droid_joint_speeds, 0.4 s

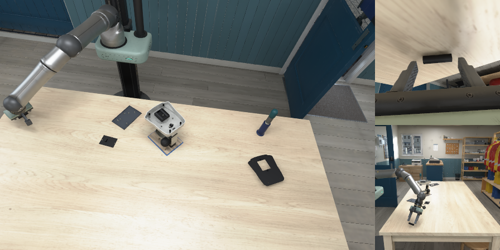R joints 5 78 -42 61 10 56 99, 572 -381 791, -32 -45 -83, 82 -58 0, 68. Torso joints 547. Base. Camera 1222 478 1788, -57 4 -82, -7 99 9

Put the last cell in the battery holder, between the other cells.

[-0.02, 0.04, -0.03, -0.04, -0.03, 0.04, 0.03, 0.38, 0.000, 0.000, 0.000, 0.000]
